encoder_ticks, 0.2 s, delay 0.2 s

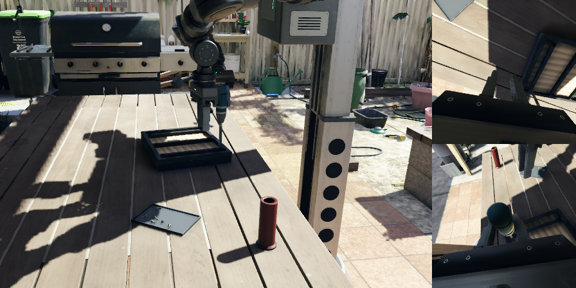R joints 61 17 -101 120 -28 -28 -113, 297 108 203, -7 77 -64, 100 9 0, 36. L joints 85 44 -113 129 -71 -19 7, 368 281 181, 0 0 -100, 25 -97 0, 28. Torso joints 856. Base. Camera 453 1439 543, -10 -93 -34, -99 10 2
2738,2237,897,3411,1726,1727,765,36,3018,2545,760,3515,1242,1834,2131,28,856,0,0,2048

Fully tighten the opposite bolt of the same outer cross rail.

2723,2240,884,3396,1749,1727,738,0,3018,2545,760,3514,1242,1833,2129,28,856,0,0,2048
